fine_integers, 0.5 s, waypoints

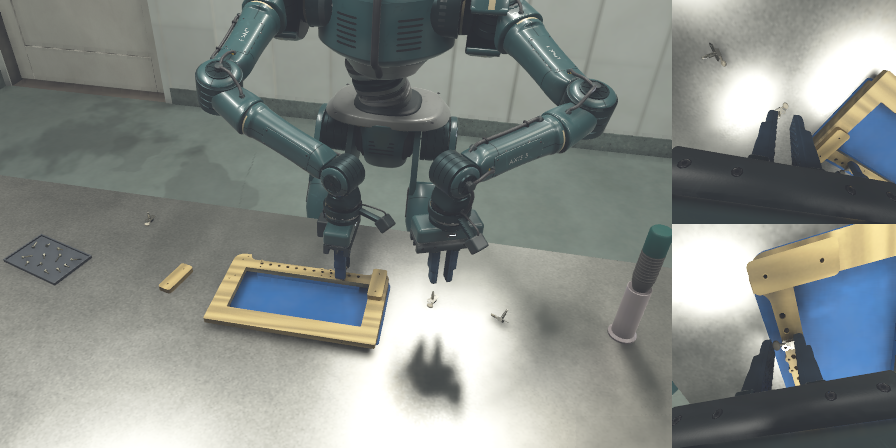R 471 5 34, 1 0 -100, 100 0 1, 24. L 518 191 93, 0 0 -100, 38 -92 0, 16. Base. Camera 1362 201 832, -77 -18 -61, -23 97 0
47140,453,3357,22186,22171,140,2388,51767,19100,9294,30778,6158,-78,1630,0,0,0

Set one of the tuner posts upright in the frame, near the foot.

47151,465,3057,22225,22197,22,3888,51796,19101,9276,30779,6159,-89,1630,-2,0,2
